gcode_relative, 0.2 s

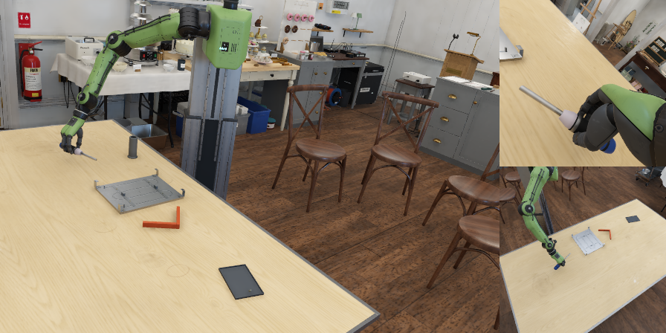R 126 -624 832, -7 4 -100, 77 -63 -7, 26, tips 15 27 124, 24 68 126, 6 68 125, -10 43 56. Base. Camera 2023 -376 1657, -88 26 -40, 21 97 15

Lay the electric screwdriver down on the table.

G91 G1 X-1.3 Y0.0 Z-14.8 A-0.4 B-1.8 C-0.7 S10.9
